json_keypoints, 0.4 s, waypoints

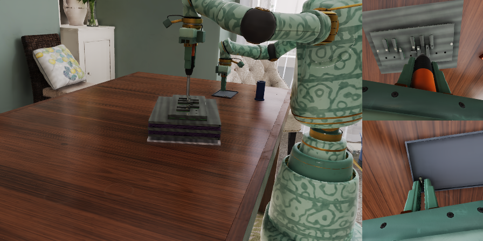R 503 -218 18, 0 0 -100, -6 100 0, 9. L 488 365 217, 0 1 -100, 0 -100 -1, 30. Base. Camera 107 1447 391, 33 -89 -31, -93 -36 4
{"right": {"points": [503.0, -218.2, 138.4, 503.7, -232.4, 18.4, 501.9, -203.6, 18.4]}, "left": {"points": [487.4, 364.1, 337.2, 487.8, 339.8, 217.0, 487.8, 390.0, 217.4]}, "base": [0.0, 0.0, 0.000]}

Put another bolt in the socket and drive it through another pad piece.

{"right": {"points": [502.9, -218.6, 135.5, 503.3, -232.7, 15.4, 501.5, -203.4, 15.6]}, "left": {"points": [488.2, 363.4, 334.9, 488.6, 354.5, 214.8, 488.6, 374.5, 215.0]}, "base": [0.0, 0.3, 0.000]}
